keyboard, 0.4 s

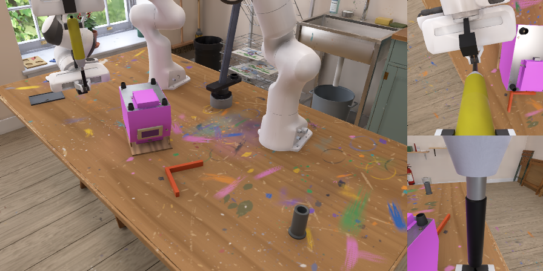R -398 499 1079, 51 16 -85, -86 0 -52, 2. L -394 286 1070, 1 100 -1, 93 -1 36, 33. Camera 735, 0 54 84, 100 0 0

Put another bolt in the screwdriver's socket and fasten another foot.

R> z10 L> d1 x33
